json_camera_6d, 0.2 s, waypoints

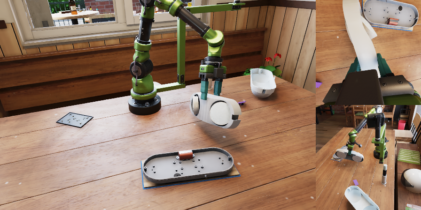R 210 -33 861, -5 98 17, -92 2 -39, 50. Camera 556, -5 -87 -49
{"arm": {"position": [0.210, -0.033, 0.861], "rotation": [0.386, 0.180, -0.905, -0.921, 0.017, -0.390], "gripper": 0.050}}

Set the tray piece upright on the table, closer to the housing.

{"arm": {"position": [0.205, -0.029, 0.855], "rotation": [0.525, 0.171, -0.834, -0.848, 0.017, -0.530], "gripper": 0.038}}
